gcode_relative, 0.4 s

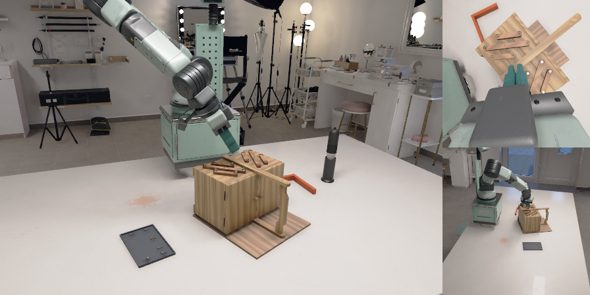R 345 -11 215, 8 52 -85, 99 -16 0, 6. Camera 1160 -374 549, -87 35 -35, 37 93 2

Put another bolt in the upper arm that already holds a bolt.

G91 G1 X-1.9 Y-10.1 Z-1.1 A6.1 B-1.2 C-0.1 S0.0
